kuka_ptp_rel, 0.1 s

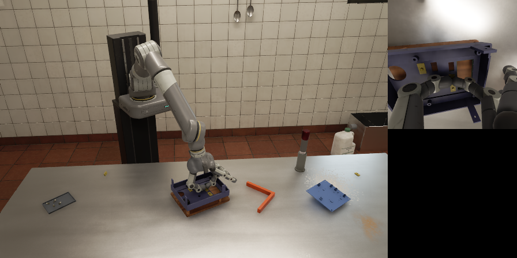R joints 18 51 17 83 -20 50 -94, 719 -34 36, 10 14 -98, 20 97 16, 0, tips 0 -13 158, 30 115 164, 0 9 160, -30 120 161. Torso joints 705. Base. Camera 1587 -640 883, -75 47 -47, 54 84 -2

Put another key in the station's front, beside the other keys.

PTP_REL {A1 -0.99, A2 0.55, A3 -0.74, A4 -1.25, A5 -0.91, A6 1.93, A7 0.15}
